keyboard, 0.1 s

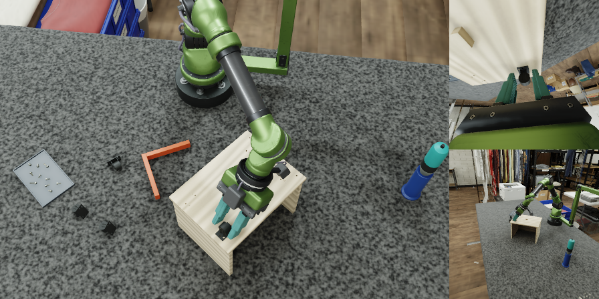R -7 914 388, -37 86 -36, 71 1 -71, 34. Camera 1108, -1 85 53, 100 1 0

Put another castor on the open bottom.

> r9
